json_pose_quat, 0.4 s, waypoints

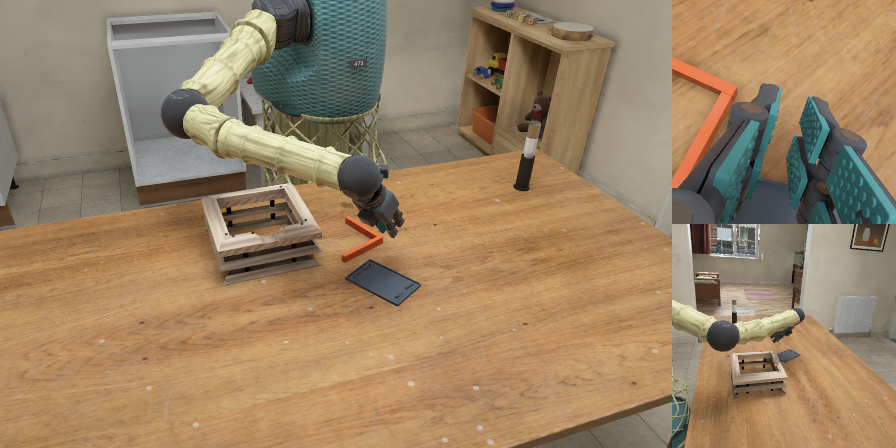R 783 -232 109, -28 55 -79, 91 41 -4, 17. Base. Camera 1705 -862 816, -74 39 -54, 46 89 1
{"arm": {"position": [0.783, -0.232, 0.109], "rotation": [0.284, -0.521, -0.789, -0.162], "gripper": 0.017}, "base": [0.000, 0.000, 0.000]}

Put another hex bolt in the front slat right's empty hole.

{"arm": {"position": [0.803, -0.312, 0.086], "rotation": [0.316, -0.495, -0.787, -0.191]}}
